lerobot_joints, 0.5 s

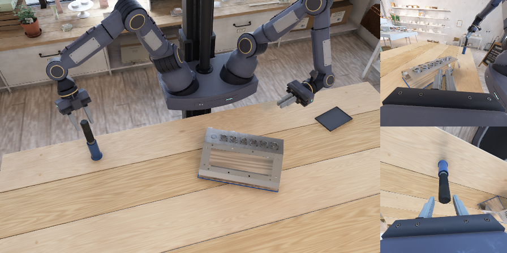R joints 15 19 -61 83 34 73 -107, 324 -584 213, 34 15 -93, -41 91 0, 46. L joints 27 29 -8 114 62 80 30, 408 188 190, 25 -95 -16, -97 -25 1, 7. Torso joints 457. Base. Camera 1204 -411 1092, -64 17 -75, 27 96 -1
{"right_j1.pos": 15.2, "right_j2.pos": 19.3, "right_j3.pos": -61.1, "right_j4.pos": 83.0, "right_j5.pos": 34.3, "right_j6.pos": 72.7, "right_j7.pos": -106.6, "right_grip.pos": 42, "left_j1.pos": 27.1, "left_j2.pos": 28.7, "left_j3.pos": -8.0, "left_j4.pos": 114.0, "left_j5.pos": 61.6, "left_j6.pos": 80.2, "left_j7.pos": 29.8, "left_grip.pos": 7, "t1.pos": 456.8, "forward.pos": 0.0, "left.pos": 0.0, "turn_left.pos": 0.0}

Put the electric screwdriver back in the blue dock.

{"right_j1.pos": 11.8, "right_j2.pos": 15.2, "right_j3.pos": -62.1, "right_j4.pos": 77.4, "right_j5.pos": 29.3, "right_j6.pos": 79.2, "right_j7.pos": -100.4, "right_grip.pos": 42, "left_j1.pos": 27.1, "left_j2.pos": 28.7, "left_j3.pos": -8.0, "left_j4.pos": 114.0, "left_j5.pos": 61.7, "left_j6.pos": 80.2, "left_j7.pos": 29.7, "left_grip.pos": 8, "t1.pos": 456.7, "forward.pos": 0.0, "left.pos": 0.1, "turn_left.pos": 0.0}
